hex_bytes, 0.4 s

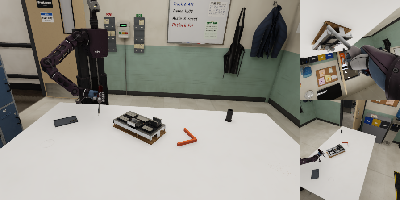R -290 479 1098, 80 -25 -54, 57 59 58, 0, tips 30 53 86, 16 29 60, 5 28 60, -8 24 56, -18 24 55. Base. Camera 671, 1 41 91, 100 -2 0

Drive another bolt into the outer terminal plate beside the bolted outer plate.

74692DC277E399C9C5FFF800800800800800800800800800800800800800800800800800800
